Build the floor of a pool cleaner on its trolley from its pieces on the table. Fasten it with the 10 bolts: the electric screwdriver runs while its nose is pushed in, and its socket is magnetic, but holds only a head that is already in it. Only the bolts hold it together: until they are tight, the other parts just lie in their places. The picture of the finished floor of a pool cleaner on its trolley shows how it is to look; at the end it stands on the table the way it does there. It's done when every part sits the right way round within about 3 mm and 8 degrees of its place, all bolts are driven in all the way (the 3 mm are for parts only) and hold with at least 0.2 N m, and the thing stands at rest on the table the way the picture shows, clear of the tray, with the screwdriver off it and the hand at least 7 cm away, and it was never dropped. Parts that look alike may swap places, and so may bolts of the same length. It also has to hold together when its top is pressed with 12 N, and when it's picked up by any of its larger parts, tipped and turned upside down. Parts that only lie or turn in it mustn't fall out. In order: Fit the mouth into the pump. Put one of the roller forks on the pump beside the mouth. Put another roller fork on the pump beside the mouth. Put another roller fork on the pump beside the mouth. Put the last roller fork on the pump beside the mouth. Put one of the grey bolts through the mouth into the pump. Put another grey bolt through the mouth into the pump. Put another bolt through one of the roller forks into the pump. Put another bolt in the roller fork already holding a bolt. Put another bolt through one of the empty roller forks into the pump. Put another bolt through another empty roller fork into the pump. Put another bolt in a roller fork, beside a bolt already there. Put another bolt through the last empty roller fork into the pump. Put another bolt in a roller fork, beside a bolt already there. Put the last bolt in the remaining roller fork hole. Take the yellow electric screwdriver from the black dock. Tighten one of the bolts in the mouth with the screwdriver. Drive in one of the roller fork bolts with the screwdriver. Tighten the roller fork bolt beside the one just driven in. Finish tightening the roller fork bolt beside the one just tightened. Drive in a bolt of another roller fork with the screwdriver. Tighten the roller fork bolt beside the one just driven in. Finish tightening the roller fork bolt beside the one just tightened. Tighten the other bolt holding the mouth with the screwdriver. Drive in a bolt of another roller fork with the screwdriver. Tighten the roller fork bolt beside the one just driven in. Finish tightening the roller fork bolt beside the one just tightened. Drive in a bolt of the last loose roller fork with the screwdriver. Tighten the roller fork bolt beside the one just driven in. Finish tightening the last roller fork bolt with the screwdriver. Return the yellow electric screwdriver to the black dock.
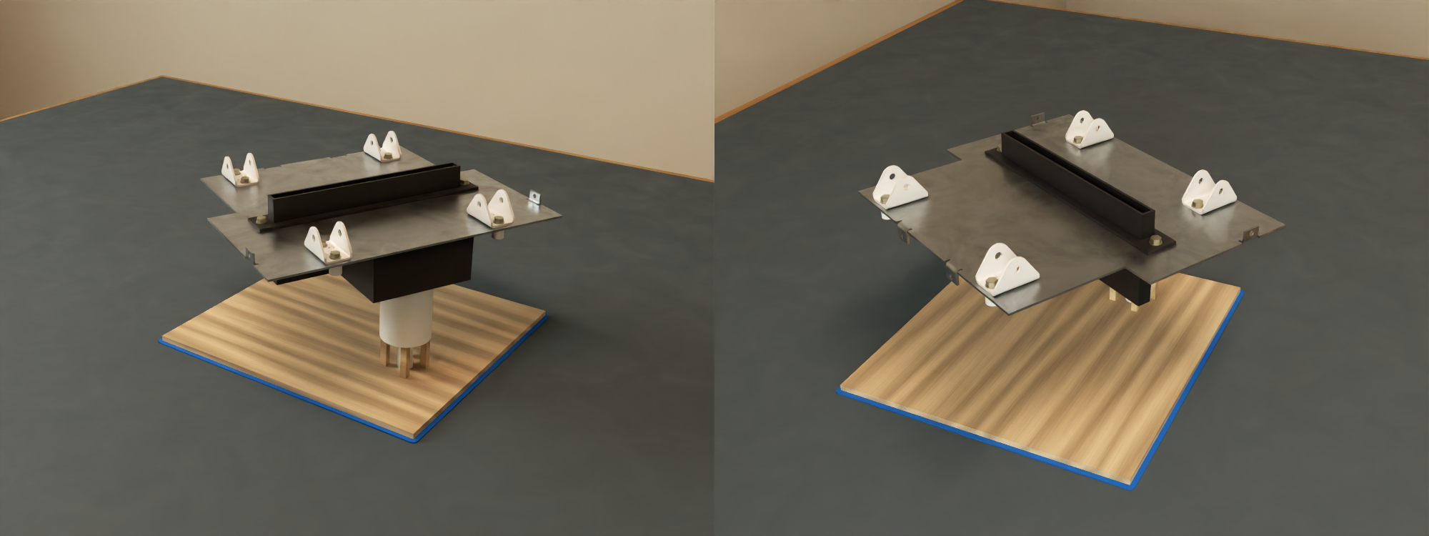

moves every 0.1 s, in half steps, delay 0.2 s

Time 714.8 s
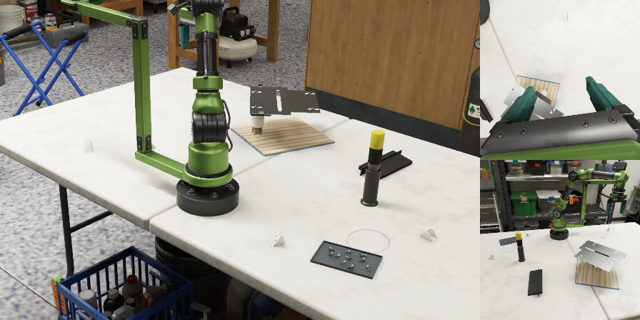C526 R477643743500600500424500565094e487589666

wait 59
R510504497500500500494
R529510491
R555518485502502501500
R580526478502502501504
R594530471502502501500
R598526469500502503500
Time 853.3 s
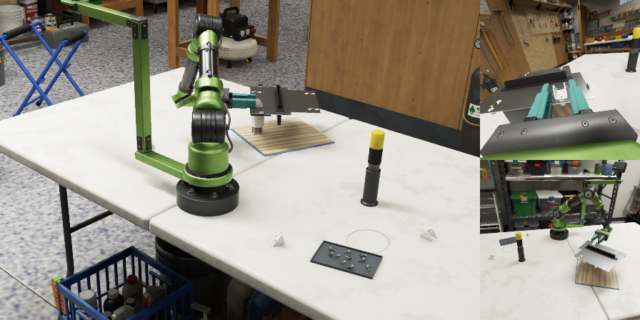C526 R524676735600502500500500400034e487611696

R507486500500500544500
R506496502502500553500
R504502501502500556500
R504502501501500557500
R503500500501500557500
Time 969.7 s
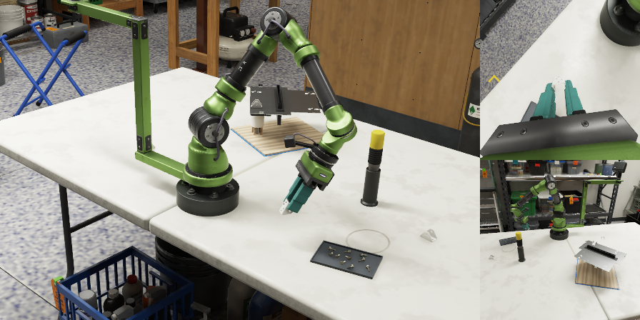C526 R544687592458590491481501598021e523591647

R522442535503502478500
R520452537504502481500
R517464542506502482500e394496390
R516474546504502481500
R517478552504504481500
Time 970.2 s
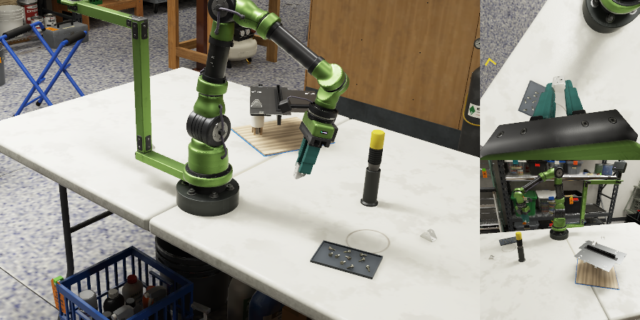C526 R550669601479598496483501598021e493584629

R518480567503504478500
R522488590504502473500
R524496603504502471500e460516464
R525500609505504469500
R525500609505504469500
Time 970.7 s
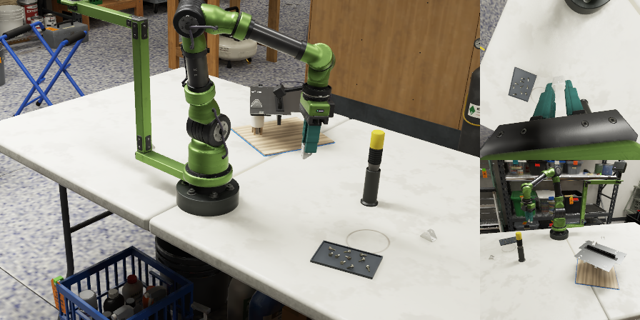C526 R555665620501600499485501599021e478588614

R524500608505502469500
R518498609505502469500
R511498609505502469500
R502498607505502469500
R492498605505502469500
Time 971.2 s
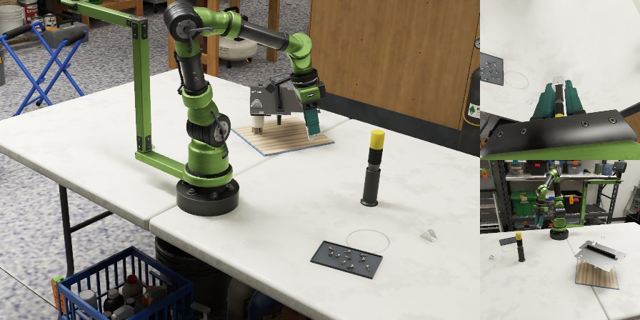C526 R560665649529596502488502599021e476588614

R481498602505502469500
R472498601504502471500
R467498602504502471500
R464498602504504471500
R463496599504504471500
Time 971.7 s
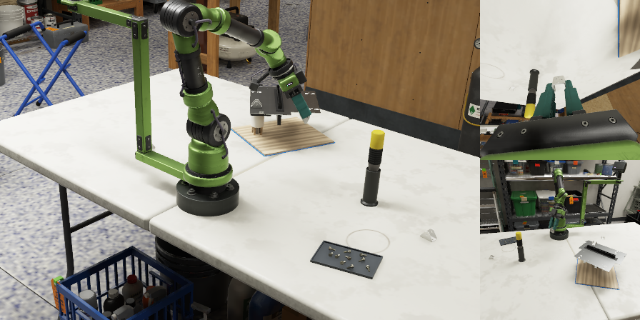C526 R554664679557582504491501600021e476587621

R462494601502502470500
R462494601502502470500
R461496600502502470500
R461494600502502470500
R463492599502502470500
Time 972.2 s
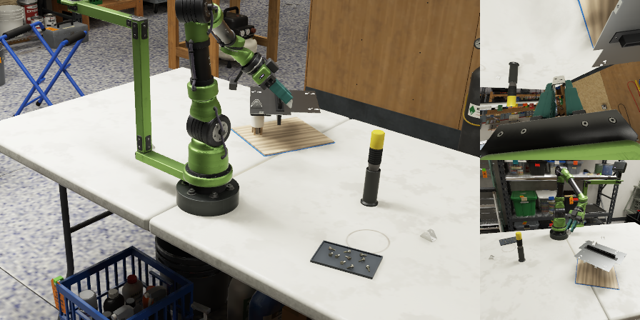C526 R543662706578563504494501600021e488584639

R463492599502502470500e559530621
R460492597500502468500
R460494597500502468500
R463498596500504468500
R467510594500504468500
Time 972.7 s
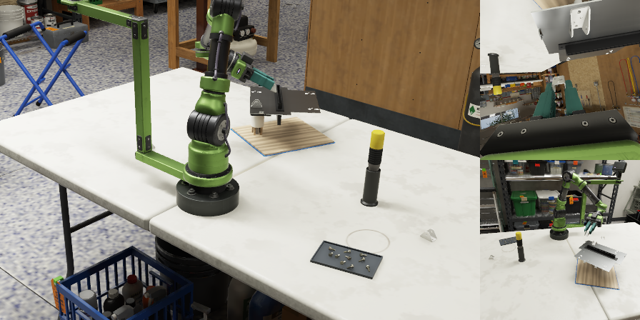C526 R533661729591541503497501600021e500592671

R472524591500502468500
R480538586500500468500
R488548582499502470500
R493552564499502474500
R498552540500500483500
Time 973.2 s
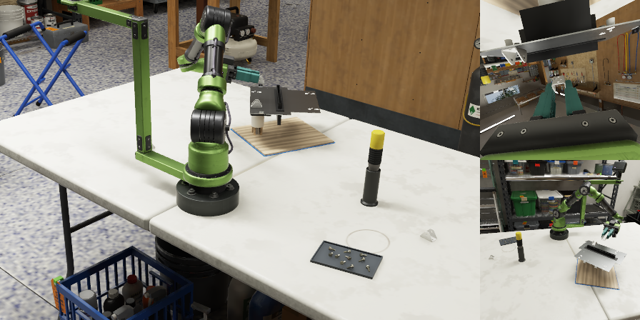C526 R525667754599514500500500600021e489614699

R500542520499498492500
R503528507
R502514501
hold
hold
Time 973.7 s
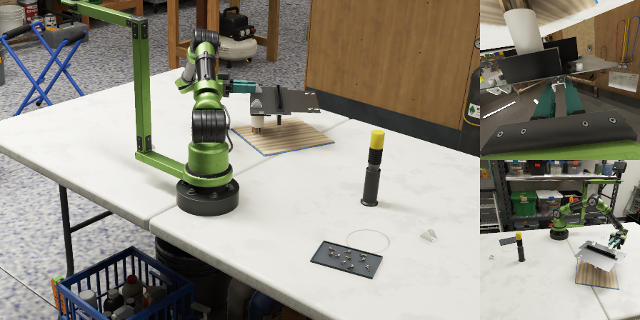C526 R524677762600502499501501600021e485626706

hold
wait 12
R500502500
R500508500499500502500
R499512502
R500512500500502503500
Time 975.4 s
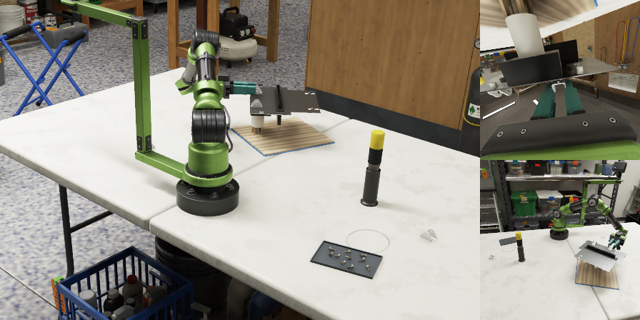C526 R525678762600503499501501600021e485626706

R500508500
hold
R500504500499498502514
R500504500499498502512
hold
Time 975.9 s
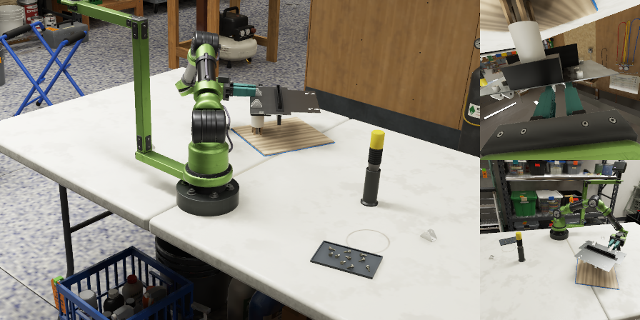C526 R524680762600504499501501600021e485627706

hold
hold
hold
hold
hold
hold
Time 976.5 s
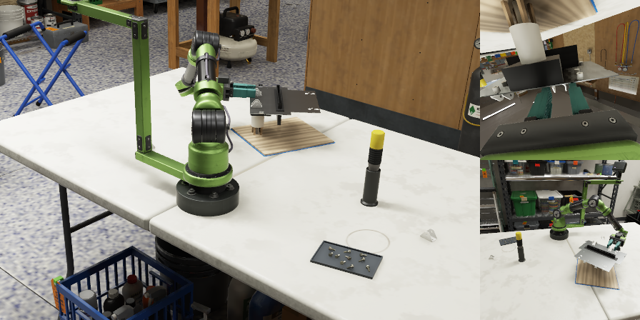C526 R524680762600504499501501600033e485627706

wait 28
R500490500
R502472501
R503464500499500509506
R504470501501502523500
R506482502502502538500e550458474
R506492499502500548500
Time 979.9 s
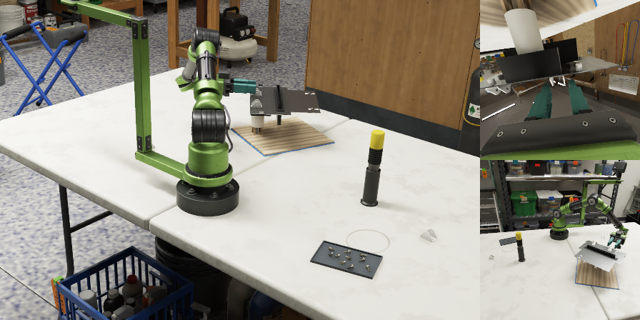C526 R525674762599512499501502600033e487621703

R506500499500500554500
R503502500502500556500
R503500500502500556500
R500500500501500557500
R500502500503500558500
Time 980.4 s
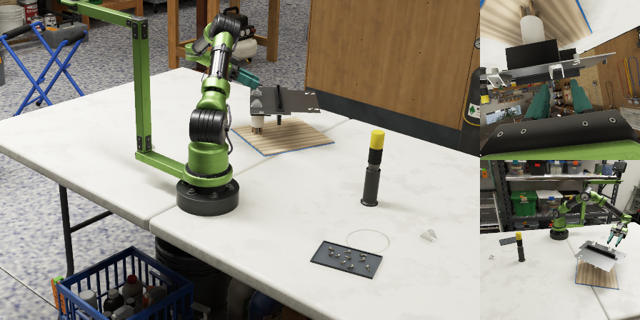C526 R526673762585553499501501600039e504611695

R500500500504500557500
R500500500502500556500e561500473
R500500500501500557500
R500500500501500557500
R497500500502500556500
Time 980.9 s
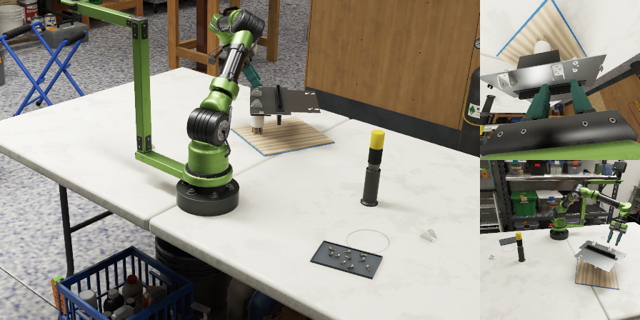C526 R526673762541591499500501600039e520609687

R498502499503500551500
R498506499501502543500
R498510499501500530500
R498516499
R500516500
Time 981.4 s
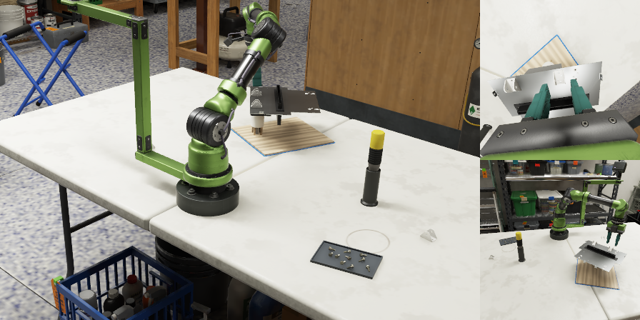C526 R525674762500600500500500600039e531614684

hold
hold
hold
hold
hold
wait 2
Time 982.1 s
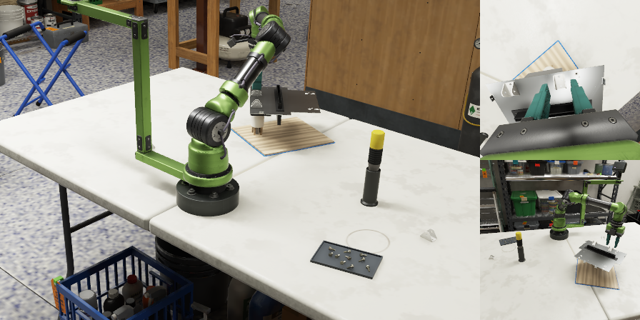C526 R525676762500600500500500600039e532615684

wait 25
R500502500
R500510500
R502518501500502500500e512512501
R502524501
R500522500
R501518498
R501512498
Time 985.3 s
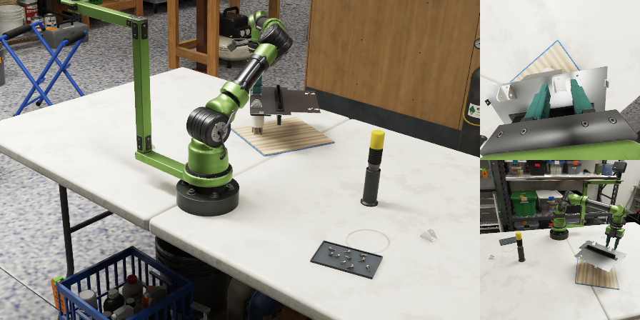C526 R525680762500600500501500600039e534617685

R500506500
hold
R500500500500500500460
hold
hold
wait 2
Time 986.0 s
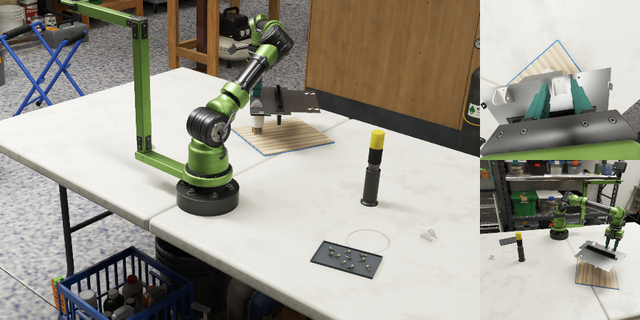C526 R525682762500600500501500600038e534618684

hold
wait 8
R500486500
R500466500
R507458515
R522464538
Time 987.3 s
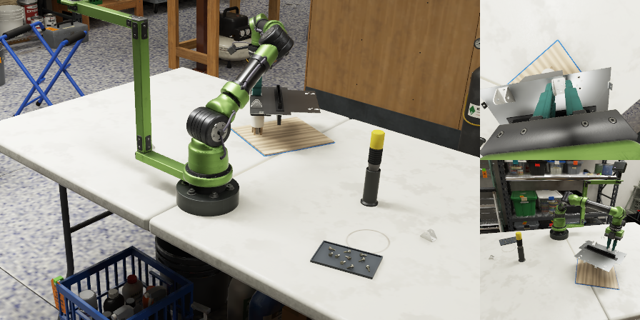C526 R525680762500600500501500600022e533616684

R526486543
R520512534500502500500
R512524518
R504524508
R500514503
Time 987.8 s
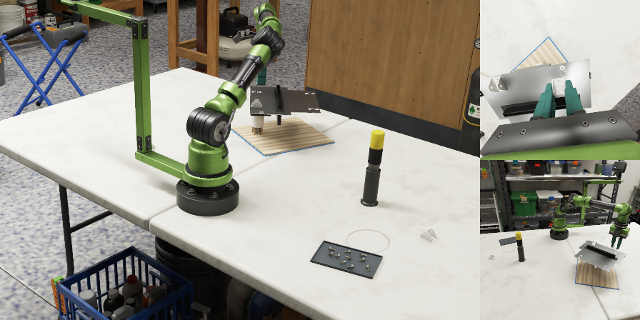C526 R530677769499600499502501600022e529622692

R500506500
hold
hold
hold
hold
hold
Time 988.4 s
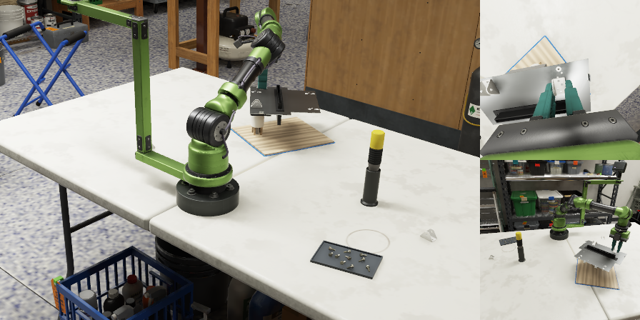C526 R530679770499600500502500600022e529622692

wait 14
R492504501
R480506503499498502500
R477508505
R481510506
R488512503
R494512501
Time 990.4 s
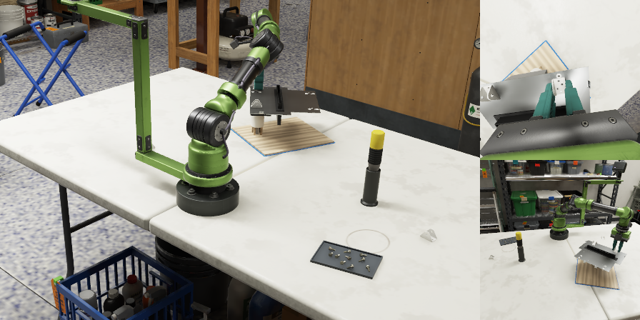C526 R526681771499600499501501600022e528623693

R500506500
R502504501
hold
R500504503
R499504502
R497504500
hold
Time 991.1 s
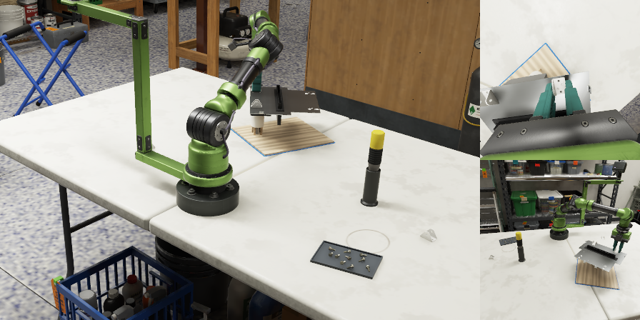C526 R525682771499600499501501600022e528623694

R498504499
R500504497
R501504498
hold
R502504501
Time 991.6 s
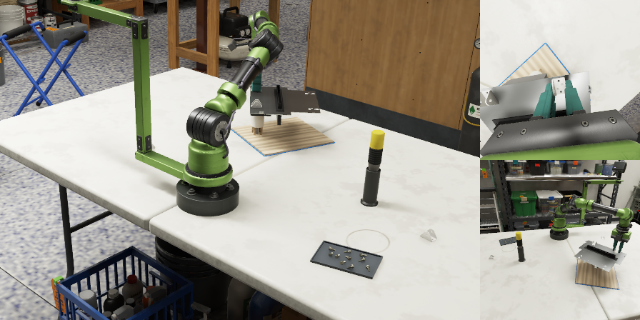C526 R526682771499600500501500600022e528623693

hold
R500502503
hold
R499502502
hold
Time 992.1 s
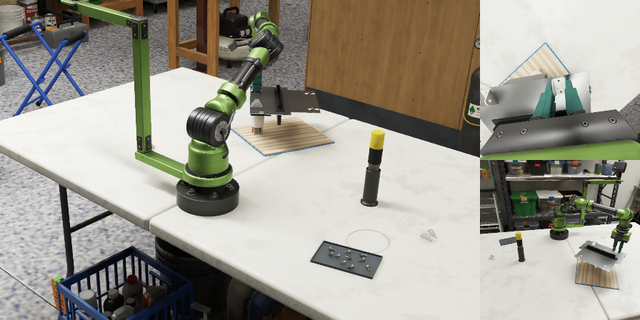C526 R526682771499600499501501600022e528623694

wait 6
R499502502500500500514
R499502502500500500512
hold
R500500500
hold
hold
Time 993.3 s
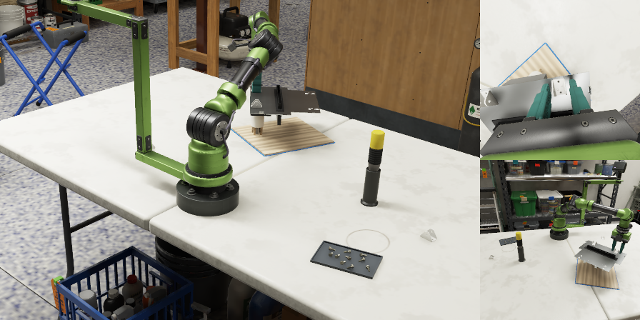C526 R525682771499600499501501600033e528623694

hold
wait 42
R500488500e503502500
R498468499
R484462488499496502518
R457468474500490500500
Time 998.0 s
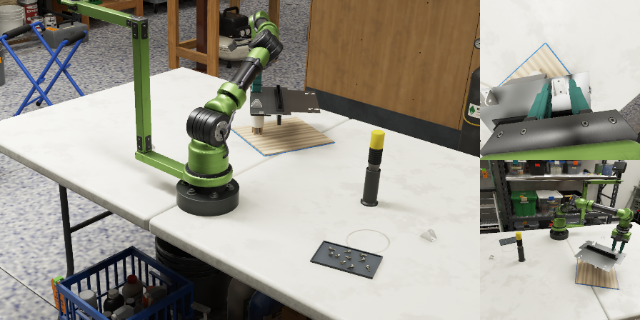C526 R526679771499600499501501600034e528623694

R433480460500484500500
R413492450500482500500
R406502445500480500500e503466465
R406508443500480500500
R406512443499480502500
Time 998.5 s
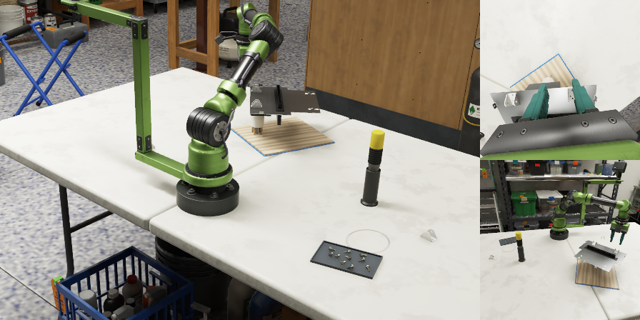C526 R510675761499600499489501599052e528613685

R403512443499478502500e492482484
R403512443500478500500
R405514444500480500500
R405514444499480502500e484490501
R405514444499480502500
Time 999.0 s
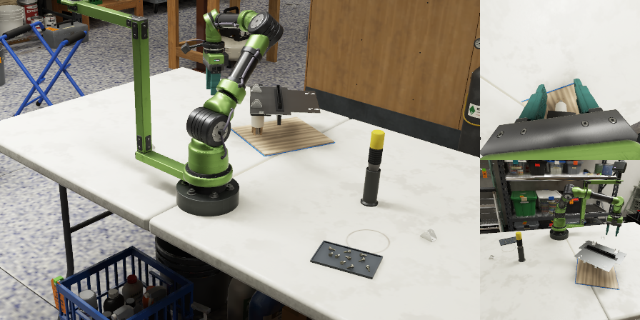C526 R485678746500600500470500595052e525607681

R406516445500480500500e477496511
R406516445500478500500
R411524446500478500500
R413536450500480500500e468512531
R419550455500480503500
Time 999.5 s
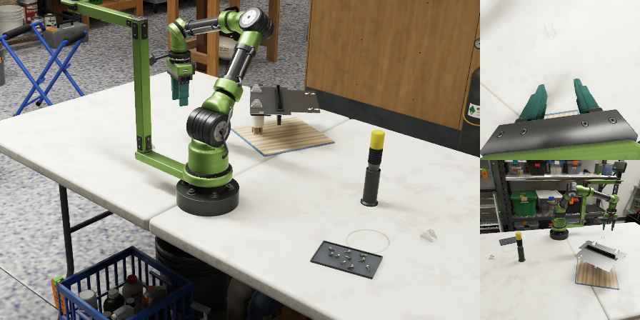C526 R459682730500600500452500588052e517605684

R425560456500480503500
R441564465500482500500
R460560476500488500500
R479546488499494502500e489526526
R492528494
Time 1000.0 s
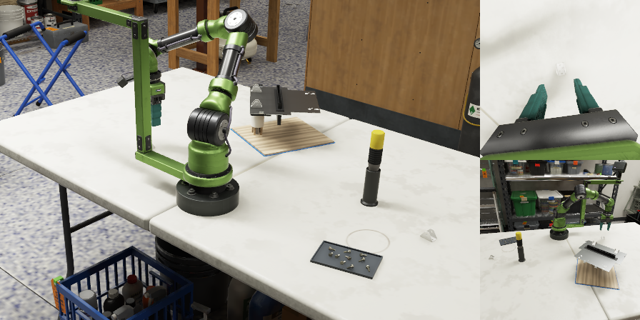C526 R441697719500600500437500578052e507611694

R498514499
hold
hold
hold
hold
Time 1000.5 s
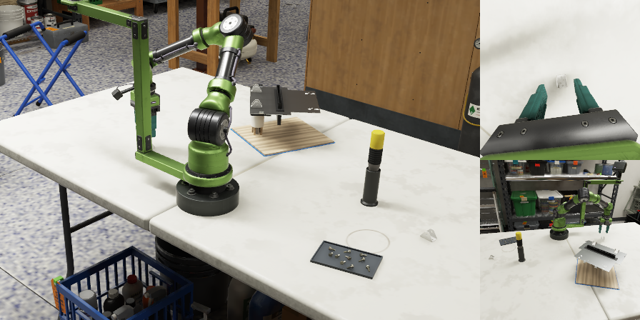C526 R439702718499600499436500577052e507614696

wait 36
R502502501500500500488
R507512507500502500500
R511522513501504498500
R507530510
R503532502
R500534500
R502532501
